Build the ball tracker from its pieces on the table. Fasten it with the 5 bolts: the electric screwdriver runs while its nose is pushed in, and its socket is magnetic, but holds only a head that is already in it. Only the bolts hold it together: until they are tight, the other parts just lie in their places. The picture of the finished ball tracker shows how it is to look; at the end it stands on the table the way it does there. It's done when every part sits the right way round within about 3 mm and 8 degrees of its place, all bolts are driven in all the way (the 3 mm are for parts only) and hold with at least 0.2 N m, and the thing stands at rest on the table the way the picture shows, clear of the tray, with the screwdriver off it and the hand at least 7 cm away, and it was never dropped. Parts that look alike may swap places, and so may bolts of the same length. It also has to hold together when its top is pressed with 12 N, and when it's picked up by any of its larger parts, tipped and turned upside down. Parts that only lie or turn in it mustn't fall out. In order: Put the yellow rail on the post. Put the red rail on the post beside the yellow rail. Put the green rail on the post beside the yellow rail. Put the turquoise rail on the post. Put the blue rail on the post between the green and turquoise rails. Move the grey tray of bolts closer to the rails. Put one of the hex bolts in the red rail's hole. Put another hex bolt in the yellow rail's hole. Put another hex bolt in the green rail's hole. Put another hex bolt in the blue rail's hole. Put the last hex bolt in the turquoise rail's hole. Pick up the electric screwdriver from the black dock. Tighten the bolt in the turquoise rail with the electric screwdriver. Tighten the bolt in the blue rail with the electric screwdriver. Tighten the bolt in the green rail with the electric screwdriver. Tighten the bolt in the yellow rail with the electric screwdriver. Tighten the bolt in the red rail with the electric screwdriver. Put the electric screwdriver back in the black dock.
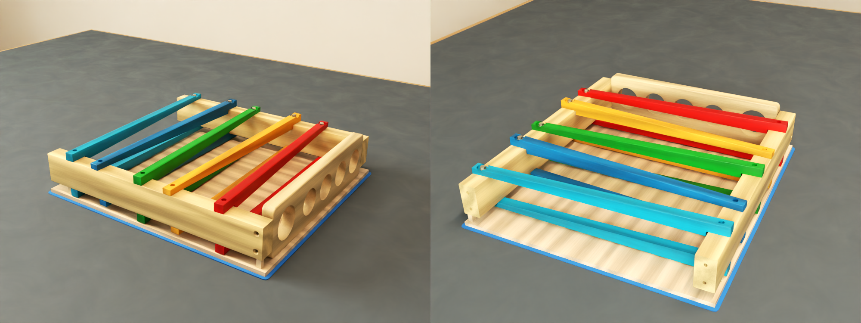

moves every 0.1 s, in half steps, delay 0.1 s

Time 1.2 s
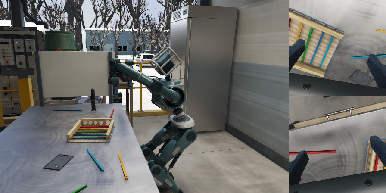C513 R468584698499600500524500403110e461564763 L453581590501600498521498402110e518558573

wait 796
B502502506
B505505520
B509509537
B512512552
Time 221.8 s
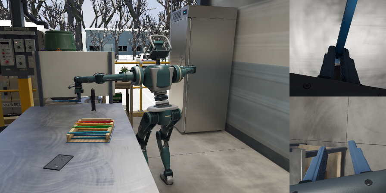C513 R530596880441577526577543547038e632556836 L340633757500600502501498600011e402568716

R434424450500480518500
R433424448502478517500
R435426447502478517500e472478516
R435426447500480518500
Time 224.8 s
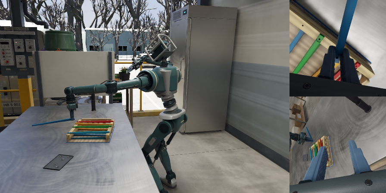C513 R458556775428554456497561579038e563547829 L371633614499600502450498587011e445569609

B480508538
B486506525
B493503512
B498503507
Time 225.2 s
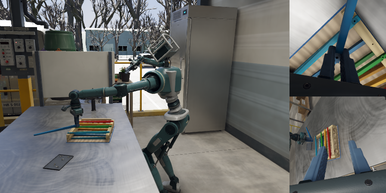C513 R455556756434554447488561578038e554547822 L388633586499600502440498580011e463569590

B500506511
B499512520
B497517530
B495522539
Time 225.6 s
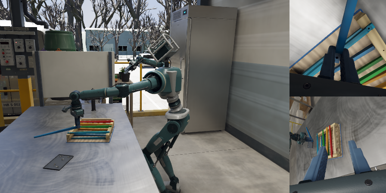C513 R452556751436553445485561577038e549547820 L391633578499600501437498578011e465569585

B494527547
B494531554
B493533559
B492535563
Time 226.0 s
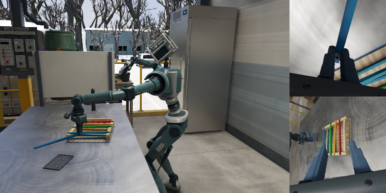C513 R443556726444553437475561575038e529547807 L405633547499600501428498569011e477569563

B492537565
B492537567
B492537567
B492536565
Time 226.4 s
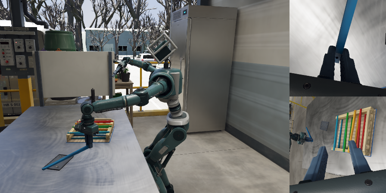C513 R435556689456554428461561569038e504547785 L431633506499600501416498554011e500569536

B492535562
B493532558
B494529552
B495525545
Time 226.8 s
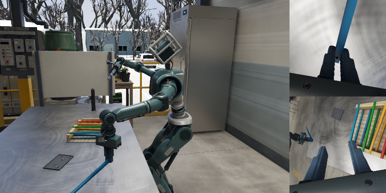C513 R434556653470554421449561561038e485547760 L464633472498600501408498538011e526569514

R501500502 B496521537
B497516528
B498511519
B499505510
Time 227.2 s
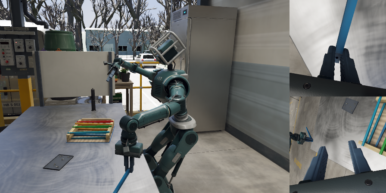C513 R437556630479554418443561555038e475547743 L487633455498600501404498527011e543569503

hold
hold
hold
hold
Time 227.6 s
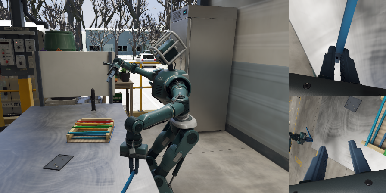C513 R437556628481554418442561553038e474547740 L490633453498600501403498526011e546569502

hold
hold
hold
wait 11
L497498504503500501500
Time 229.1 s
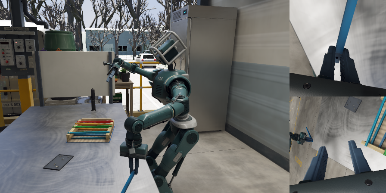C513 R437556627481554418442561553038e474547740 L490633452498600501403498526011e546569502

L493494512505498502500
L485484529511496504500
R501502497 L478474546517494507500
L470464561524490508500
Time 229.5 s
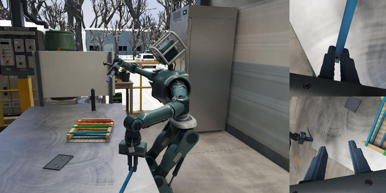C513 R437556627481554418442561553038e474547740 L488631457496600506403495524011e546569502

R502502495 L460456575532488511500
R500500496500498500500 L454450584535488512500
R500500496 L454448589535488512500
R501500497 L455446586535486512500
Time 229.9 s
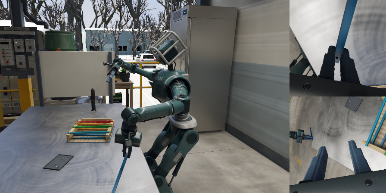C513 R438556626481554418441561553038e474547740 L479621472487595527402483513011e547568501

R503500496 L457448581535486512500
R502502495 L458450578534488510500
R502502495 L459452580537490507500
R500504491 L459454582537490502500
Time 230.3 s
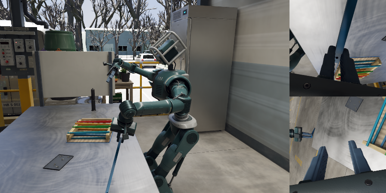C513 R438557626482553418441561553038e473547739 L470610490476585547404474498011e548567501

R497508484500498500500 L460456579539492497500
R493516472 L462460574538492495500
R491522462 L464464568538494495500
R491524458 L466464567535494494500
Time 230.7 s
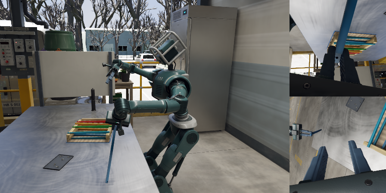C513 R437559621482554417441561552038e471547737 L462601506474570567404477485011e544568502

R490524460 L466464567537494493500
R493522468 L463462571538492495500e482504504
R497516479 L464460573539492493500
R499506489 L466460572538494491500
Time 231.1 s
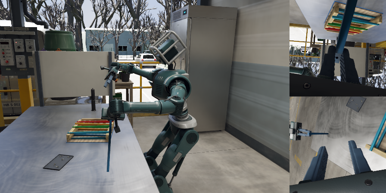C513 R436564614482554417441561552038e467546730 L454593520472551582404487476011e539570503

L467464569535498490500
L465464566534500488500
L466466563535500485500
R500500500 L468468562534502483500
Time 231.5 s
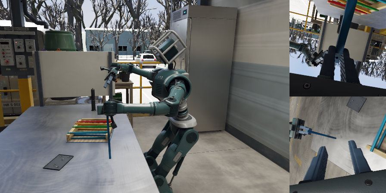C513 R436564613482554417441561552038e466546729 L447585535474531592404502473011e534572504

L470470561532504484500e468510511
L470472561532504483500
L469470564533504482500
L467468565535502481500
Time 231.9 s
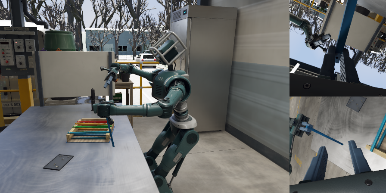C513 R435564613482554417441561552038e466547729 L440579548479511597405520478011e527575507

L469470564535502481500
L470470561535504481500
L471474559533506482500
L470476557532506483500
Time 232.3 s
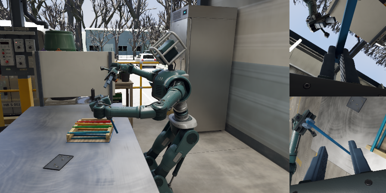C513 R436564613482554417441561552038e466547729 L433573561482488598408537488011e520579511

L470478557531508481500
L470480557530510479500
L469482555529512477500
L470482552530514479500
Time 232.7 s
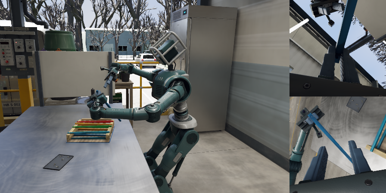C513 R436564613482554417441561552038e466547729 L427568573485469594414551503011e512584517

L471484550528514480500
L472484549527512478500
L471484550527512478500
L472484551530514479500
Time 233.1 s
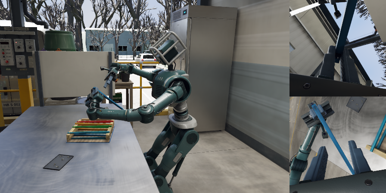C513 R436564613482554417441561552038e466547729 L421565584488452587424561523011e504588525

L470482552530514479500
L472484549527512478500
L475488541524510480500
R500500500 L480490532519508484500
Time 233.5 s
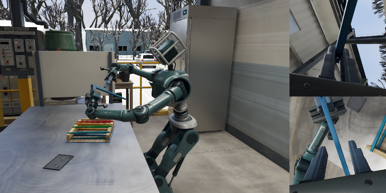C513 R436564613482554417441561552038e466547729 L415561595488437577437565543011e497593535

L484492523514506491500
L491496513508504494500
hold
hold
